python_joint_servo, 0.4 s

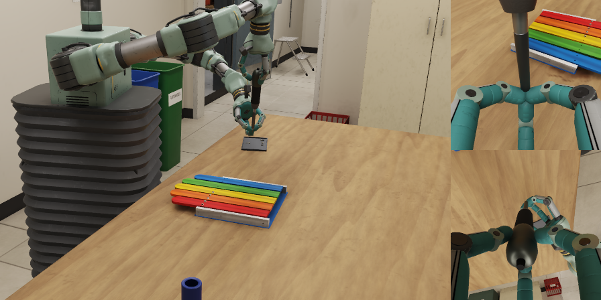R joints 108 5 -86 66 -106 112 84, 535 59 1085, -3 21 -98, -54 82 19, 28, tips 0 -26 145, 17 9 143, -19 9 143. L joints 77 54 -96 108 -74 24 -110, 528 99 894, 31 -81 -50, -77 -52 37, 0, tips 0 7 133, 6 -4 133, -6 -4 132. Torso joints 314. Base. Camera 621 -1565 1421, -10 94 -34, 99 12 2
right.servo_j([1.885, 0.091, -1.504, 1.160, -1.842, 1.955, 1.471])
right.gripper.move(0.028)
right.move_thumb(0.000, -0.026, 0.145)
right.move_index(0.017, 0.009, 0.143)
right.move_middle(-0.019, 0.009, 0.143)
left.servo_j([1.349, 0.942, -1.675, 1.880, -1.296, 0.415, -1.919])
left.gripper.move(0.000)
left.move_thumb(0.000, 0.007, 0.133)
left.move_index(0.006, -0.004, 0.133)
left.move_middle(-0.006, -0.004, 0.132)
torso.move(0.314)
base.move(0.000, 0.000, 0.000)

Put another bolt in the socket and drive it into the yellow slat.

right.servo_j([1.886, 0.092, -1.502, 1.161, -1.843, 1.956, 1.472])
right.gripper.move(0.013)
right.move_thumb(-0.001, -0.010, 0.137)
right.move_index(0.006, 0.002, 0.137)
right.move_middle(-0.002, -0.004, 0.132)
left.servo_j([1.150, 0.954, -1.480, 1.855, -1.122, 0.405, -2.171])
left.move_thumb(0.000, 0.004, 0.132)
left.move_index(0.001, 0.000, 0.129)
left.move_middle(-0.003, -0.002, 0.130)
